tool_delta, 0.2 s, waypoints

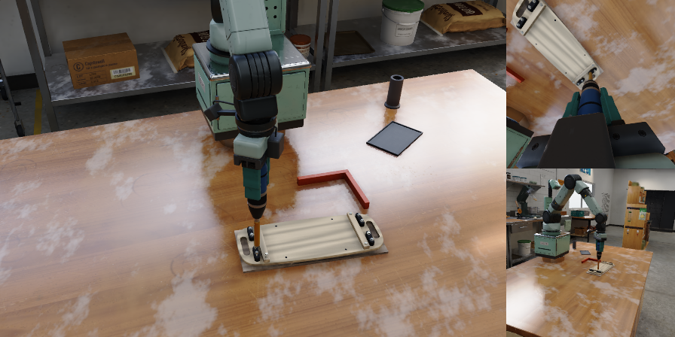R 9 589 748, 2 100 0, -34 0 -94, 36. Camera 1541, 0 59 81, 100 0 0

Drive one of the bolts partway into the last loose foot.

R499500499500500500490
